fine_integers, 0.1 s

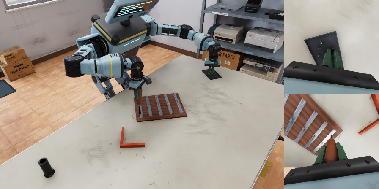R 472 -262 148, 0 0 -100, 25 -97 0, 31. L 587 429 20, 0 0 -100, -88 -47 0, 8. Base. Camera 1162 -928 851, -57 58 -59, 74 67 -5
47237,-26214,14847,-31152,-4000,25,3078,58725,42902,2006,26882,-16154,-9,758,0,0,0

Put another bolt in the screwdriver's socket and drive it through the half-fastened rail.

47145,-26206,14347,-31131,-3995,131,0,58726,42901,1506,26892,-16145,-16,879,1,4,0
